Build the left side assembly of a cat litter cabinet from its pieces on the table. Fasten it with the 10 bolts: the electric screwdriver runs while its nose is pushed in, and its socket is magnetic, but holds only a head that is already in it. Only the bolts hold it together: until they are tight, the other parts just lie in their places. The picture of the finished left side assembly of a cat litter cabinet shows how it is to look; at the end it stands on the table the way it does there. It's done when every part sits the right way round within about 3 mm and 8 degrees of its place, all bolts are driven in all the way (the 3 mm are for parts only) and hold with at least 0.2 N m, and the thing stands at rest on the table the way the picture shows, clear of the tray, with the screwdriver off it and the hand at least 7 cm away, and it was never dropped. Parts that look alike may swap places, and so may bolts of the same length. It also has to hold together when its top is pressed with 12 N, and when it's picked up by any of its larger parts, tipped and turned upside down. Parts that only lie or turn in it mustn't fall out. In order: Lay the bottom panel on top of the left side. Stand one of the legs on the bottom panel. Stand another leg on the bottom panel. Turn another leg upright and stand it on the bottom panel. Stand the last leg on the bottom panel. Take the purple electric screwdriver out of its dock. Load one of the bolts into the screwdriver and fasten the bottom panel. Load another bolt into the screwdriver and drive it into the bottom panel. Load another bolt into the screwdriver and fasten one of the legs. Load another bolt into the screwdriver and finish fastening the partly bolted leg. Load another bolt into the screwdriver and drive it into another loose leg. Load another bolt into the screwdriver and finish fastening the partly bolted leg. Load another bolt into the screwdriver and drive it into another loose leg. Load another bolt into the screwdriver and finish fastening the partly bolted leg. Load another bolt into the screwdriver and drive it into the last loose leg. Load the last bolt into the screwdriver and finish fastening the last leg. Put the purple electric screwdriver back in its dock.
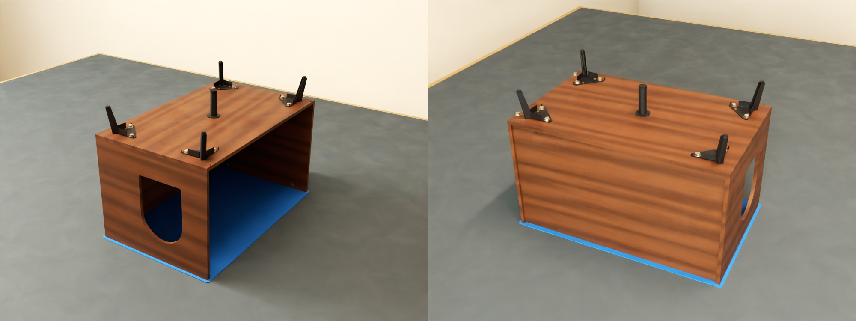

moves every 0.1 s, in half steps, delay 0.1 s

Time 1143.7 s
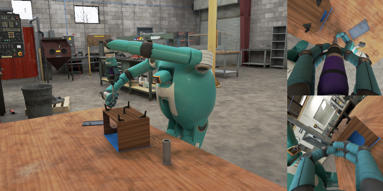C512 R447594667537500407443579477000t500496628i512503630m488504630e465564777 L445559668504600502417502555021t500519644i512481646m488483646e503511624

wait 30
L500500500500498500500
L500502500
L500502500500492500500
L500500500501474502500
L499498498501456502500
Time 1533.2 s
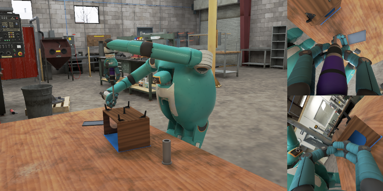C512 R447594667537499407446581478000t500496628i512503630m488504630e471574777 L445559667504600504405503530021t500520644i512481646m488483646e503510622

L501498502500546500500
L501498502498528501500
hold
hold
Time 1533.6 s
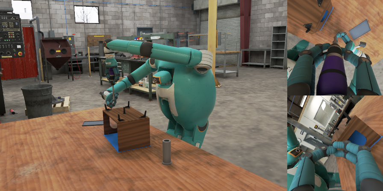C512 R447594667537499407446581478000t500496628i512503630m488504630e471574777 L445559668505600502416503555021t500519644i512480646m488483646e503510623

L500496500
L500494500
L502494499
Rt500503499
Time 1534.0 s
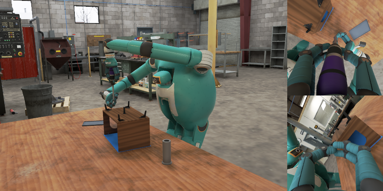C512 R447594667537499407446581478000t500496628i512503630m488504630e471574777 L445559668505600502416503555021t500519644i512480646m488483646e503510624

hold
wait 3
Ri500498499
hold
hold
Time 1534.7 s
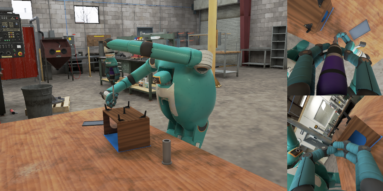C512 R447594667537499407446581478000t500496628i512503630m488504630e471574777 L446559667505600502416503555021t500519644i512480646m488483646e503510623

hold
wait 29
L500498500502500499500
L498500501
L500502500
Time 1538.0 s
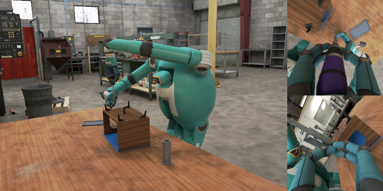C512 R447594667537499407446581478000t500496628i512503630m488504630e471574777 L446559667505600503416503555021t500519644i512480646m488483646e503510623

L501502502500496500500
L500500500500476500500
L500500500500456500500
L499498498500448500500
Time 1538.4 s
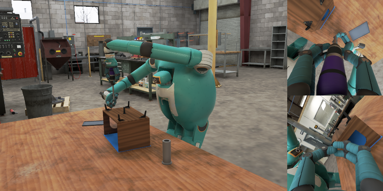C512 R447594667537499407446581478000t500496628i512503630m488504630e471574777 L445559668505600503410503544021t500519644i512480646m488483646e503510623

Rt500502499 L499498498500446500500
L499498498500444500500
L501498497500446500500
L502498499500446500500
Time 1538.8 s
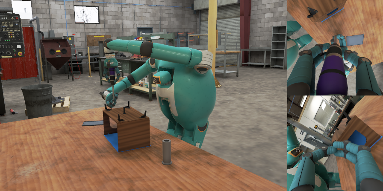C512 R447594667537499407446581478000t500496628i512503630m488504630e471574777 L445559667503600505400503505021t500519644i512480646m488483646e503510621

L501498502500446500500
L498498501500446500500
L498498501500446500500
L499498498500446500500
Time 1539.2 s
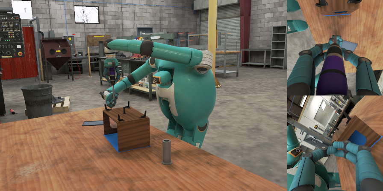C512 R447594667537499407446581478000t500497628i512503630m488504630e471574777 L445559667501600505406503466021t500519644i512480646m488483646e504509619

L499498498501446502500
L501498497501444502500
Rt500503498i500497498m500496498 L502498499502444499500
Rt500502499i500498499m500498499 L503498501502446499500e501502497
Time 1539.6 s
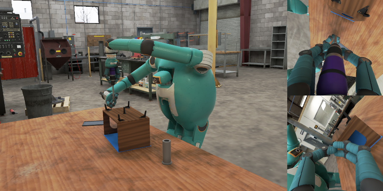C512 R447594667537499407446581478000t500496628i512503630m488504630e471574777 L445559667498600505428502431021t500519644i512480646m488483646e504507618

L501500502500446500500
L501498502500446500500
L502500499500450500500
L502498499500470500500
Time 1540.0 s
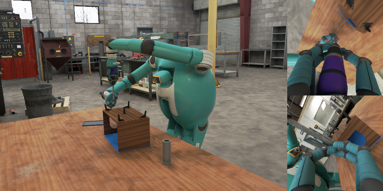C512 R447594667537499407446581478000t500497628i512503630m488504630e471574777 L445559667496600505460503408021t500520644i512481646m488483646e505507617

hold
hold
L500496500
hold
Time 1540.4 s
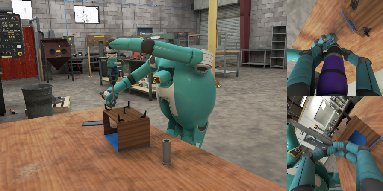C512 R447594667537499407446581478000t500496628i512503630m488504630e471574777 L445559667496600504468503405021t500519644i512480646m488483646e505506617

L500494500
hold
hold
hold
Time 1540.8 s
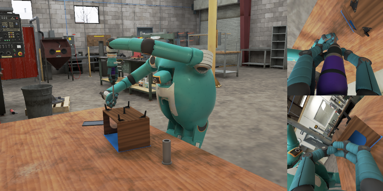C512 R447594667537499407446581478000t500496628i512503630m488504630e471574777 L445559667496600504468503405021t500519644i512480646m488483646e505506617

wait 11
L500494500
L501488502
L498486504
L490490507499498498500
L489494505
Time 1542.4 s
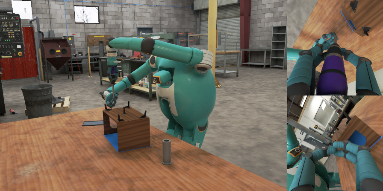C512 R447594667537499407446581478000t500496628i512503630m488504630e471573777 L445557667496600504468503405021t500519644i512480646m488483646e505505618

L493496504
hold
hold
hold
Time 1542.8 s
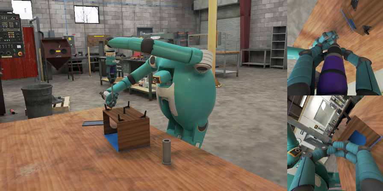C512 R447594667537499407446581478000t500496628i512503630m488504630e471574777 L443557668497600504469503405021t500519644i512480646m488483646e505506621

hold
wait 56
R501500504
R495502518501500502500
R486504533503500505500
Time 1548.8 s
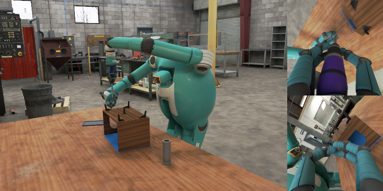C512 R447594668537499407446581478000t500496628i512503630m488504630e471573777 L443557668497600504469503405021t500519644i512480646m488483646e505506621

R471506547510500512500e495464522
R460512552521500525500
R449520543532500541500
R445526529541496552500
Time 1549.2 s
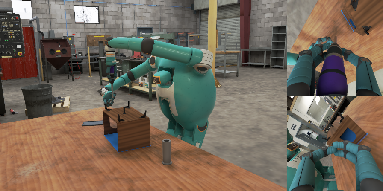C512 R440596677536515408435575487000t500496628i512503630m488504630e470566781 L443557668497600504469503405021t500519644i512480646m488483646e504506621

R444530524549492557500
R446530523550490556500i500499499
R448528522552486554500
R448530519553480552500
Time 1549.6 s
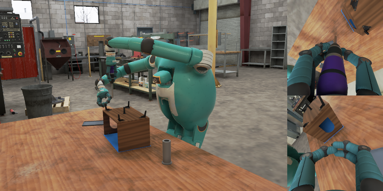C512 R428604683526558423410544503000t500497628i512503630m488504630e463552781 L443556668497600504469502405021t500519644i512480646m488483646e505506621

R448530519554476551500
R448532519557476547500
R445532519559474543500
R444534517561470539500
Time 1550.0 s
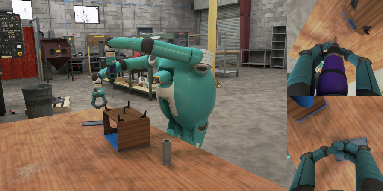C512 R417611688510589457401510497000t500497628i512503630m488504630e455544773 L443557668497600504469502405021t500519644i512480646m488483646e505506621

R445538519561470535500
R452544517556472528500
R465552513544478519500
R479560509529486512500
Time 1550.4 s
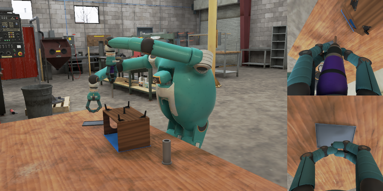C512 R405620693493600497403492475000t500497628i512503630m488504630e447545759 L443557668497600504469502405021t500519644i512480646m488483646e505506621

R492564505
R498562501504498502500
R501548502
R502536499
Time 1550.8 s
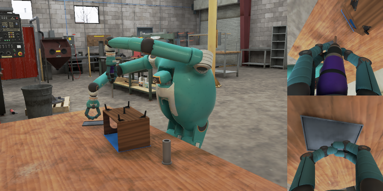C512 R403633694489599506405492471000t500497628i512503630m488504630e446551751 L443557668497600504469502405021t500519644i512480646m488483646e505506621

R502524499
R502520499t500501499
R500510500t500497500i500503500m500501500
Rt500491501i500509500m500507500
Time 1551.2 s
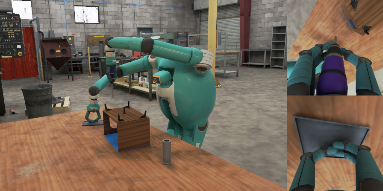C512 R403638694489599506405491471000t500497628i512503630m488504630e446554750 L443556668497600504469502405021t500519644i512480646m488483646e505506621

Rt500488502i500512501m500511501
Rt500490501i500510501
hold
hold
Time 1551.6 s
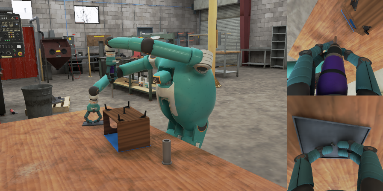C512 R403638694489599506405491471012t500485630i512514631m488514631e446555750 L443556668497600504469503405021t500519644i512480646m488483646e505506621

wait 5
R500498500
R500486500
R500470500t500501500i500499500m500499499
R500450500
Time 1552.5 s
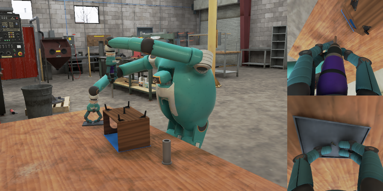C512 R403637694489599506405491471015t500484629i512515631m488515631e446554750 L443557668497600504469503405021t500519644i512480646m488483646e505506621

R500434500
R499426498t500502499i500499499m500498499
R499432498t500504498i500497498m500497499
R499446498t500505498m500496499
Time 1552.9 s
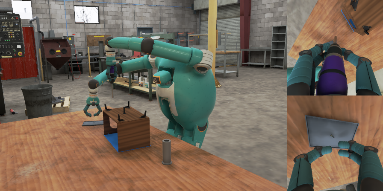C512 R403624694489599506405491471013t500485629i512515631m488514630e446548753 L443556668497600504469502405021t500519644i512480646m488483646e505506621

R500464500i500497499m500497499
R500482500t500503499i500497499m500497499
hold
Rt500502500i500498500m500498500
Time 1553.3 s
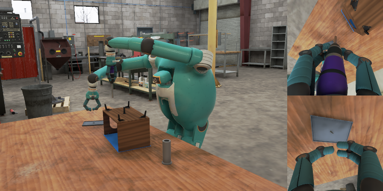C512 R403616694489599506405491471004t500490627i512511629m488511629e445543754 L443557668497600504469503405021t500519644i512480646m488483646e505506621

Rt500497503i500501502m500502502
R500500500m500502502
Rt500497502
hold
hold
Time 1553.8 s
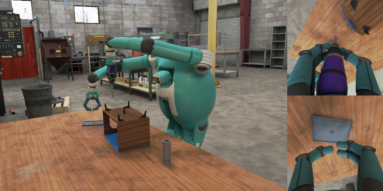C512 R403616694489599506405491471007t500488630i512511630m488511631e445543754 L443557668497600504469503405021t500519644i512480646m488483646e505506621

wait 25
R500504500500502500500
R502514499501510497500
R504528499501516494500
R503542501501516494500
R503552501499512496500
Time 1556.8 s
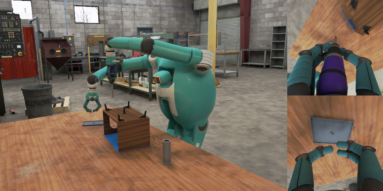C512 R403619693492599507403493477007t500488630i512511630m488511631e445545753 L443556668497600504469502405021t500519644i512480646m488483646e505506621

R502556499
R500552500
R499542498
R499528498
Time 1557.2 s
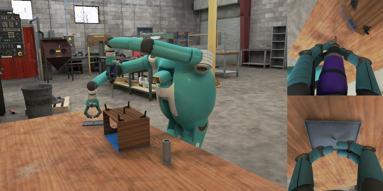C512 R403630693494600507402496482007t500488630i512511630m488511631e445551750 L443557668497600504469502405021t500519644i512480646m488483646e505506621

R500514500
hold
hold
hold
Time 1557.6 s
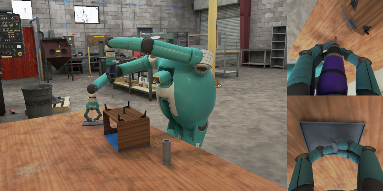C512 R403634693494600507402495482007t500488630i512511630m488511631e446553749 L443556668497600504469502405021t500519644i512480646m488483646e505506621

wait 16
R500504500
R501512502500498500500
R501518502
R500516500
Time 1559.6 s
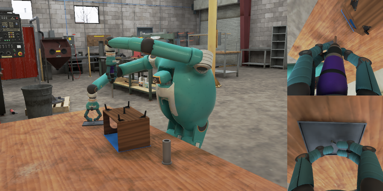C512 R403635693494600507402495481007t500488630i512511630m488511631e446554749 L443556668497600504469502405021t500519644i512480646m488483646e505506621

R499514498
R500514500
R500512500
hold
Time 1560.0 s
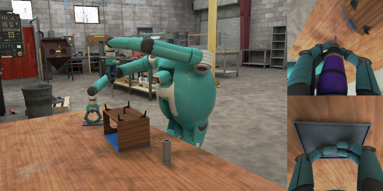C512 R403638693494600507402495481006t500488629i512511630m488511631e446555748 L443557668497600504469502405021t500519644i512480646m488483646e505506621

hold
hold
Ri500501501
Rt500499501
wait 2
Rt500499502i500502502
Ri500501502m500499500
Rt500500501i500500501
Rt500502499i500498500m500497499
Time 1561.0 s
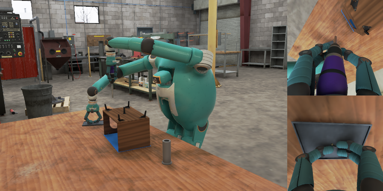C512 R403639693494600507402495481006t500488629i512511630m488511631e446555748 L444557668497600504469503405021t500519644i512480646m488483646e505506621

Rt500505498i500497499m500496498
Ri500497499
Ri500497500m500497499
R503502501t500502499i500498500
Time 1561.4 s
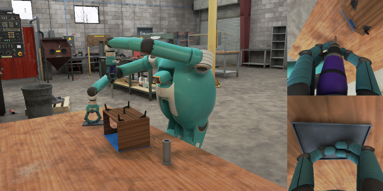C512 R403639693494600507402495481000t500492627i512508629m488507629e446556748 L443557668497600504469503405021t500519644i512480646m488483646e505506621

Ri500498500m500498500
R503500501t500502500i500498500
Rm500498500
Rt500502500
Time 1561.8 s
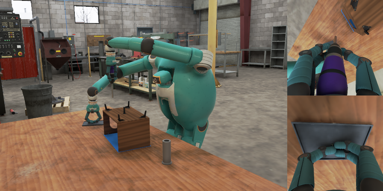C512 R403639693494600507402495481000t500494627i512506628m488505629e446556748 L443556668497600504469502405021t500519644i512480646m488483646e505506621

R500496500t500500501i500500501m500499500
R502494499
R500490500i500499501
R500484500t500501500m500499500
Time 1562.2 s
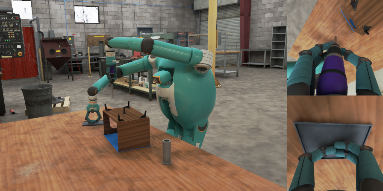C512 R404638693494600507402495481000t500494628i512506629m488505629e446555748 L443556668497600504469502405021t500519644i512480646m488483646e505506621

R500480500t500502499i500498499m500498499
R500480500i500499500m500499500
R501486502t500501500m500499500
hold
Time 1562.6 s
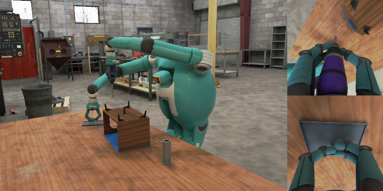C512 R404634693494600507402495481000t500494628i512505629m488505630e446553749 L443556668497600504469502405021t500519644i512480646m488483646e505506621

Ri500499500
R500500500m500498499
Rt500502499
hold
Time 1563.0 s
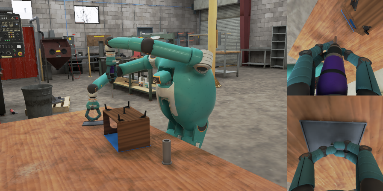C512 R404634694494600507402495481000t500494628i512505630m488504630e446553750 L443556668497600504469502405021t500519644i512480646m488483646e505506621

hold
hold
R500488500
R500472500
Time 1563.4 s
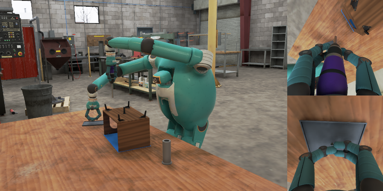C512 R404634694494600507402495481000t500495628i512505630m488504630e446553750 L443557668497600504469502405021t500519644i512480646m488483646e505506621

R505452497494502499500
R513438494488504496500
R526432488474512489500
R544434479456522481500
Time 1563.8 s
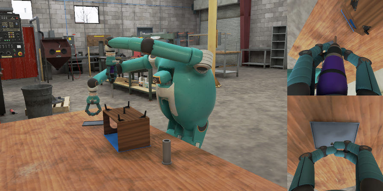C512 R405622692496600500401496484000t500495628i512505630m488504630e446548753 L443556668497600504469503405021t500519644i512480646m488483646e505506621

R556444473445528471500
R560454468438530464500
R561462465436528460500 Li500527487
R561466462438528457500i500498499
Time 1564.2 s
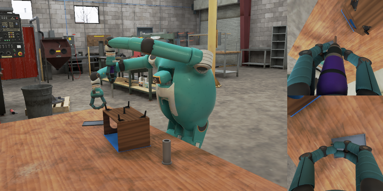C512 R418611685513591460401515502000t500495628i512505630m488504630e452545767 L443557668497600504469503405021t500519644i512480646m488483646e505506621

R563466461440526451500t500502499m500498499
R564468463440522448500t500503499m500497499e538544537
R565470465441518445500t500503498i500497499
R564472466442516444500t500503498
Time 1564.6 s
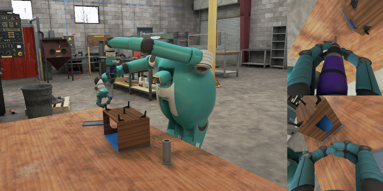C512 R432603677529557424414550505000t500495628i512504630m488504630e460551777 L443557668497600504469503405021t500520644i512481646m488483646e504506621

R560472468445512445500t500503498
R559476469450506449500m500497498
R545482473461502458500 L502498499
R530488480474500471500
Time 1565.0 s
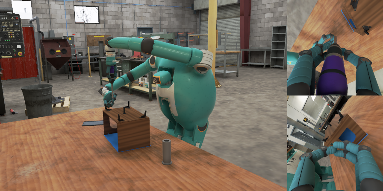C512 R444596669537512408439578486000t500495628i512504630m488504630e469568779 L443556668497600504469502405021t500520644i512481646m488483646e504506621

R515492490486500485500
R506498498494500494500
R502500499
hold
